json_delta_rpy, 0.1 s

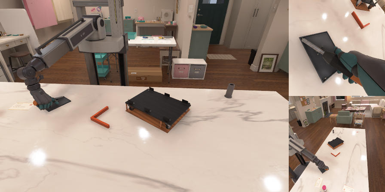R 673 -143 10, -1 -39 -92, 20 90 -39, 0, tips 64 96 78, 21 41 86, 5 34 79, -11 32 74, -28 39 72. Base. Camera 1411 545 573, -85 -8 -52, -9 100 -1

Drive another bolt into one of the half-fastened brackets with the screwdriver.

{"arm": {"position": {"x": 2.1, "y": 0.1, "z": 2.1}}}
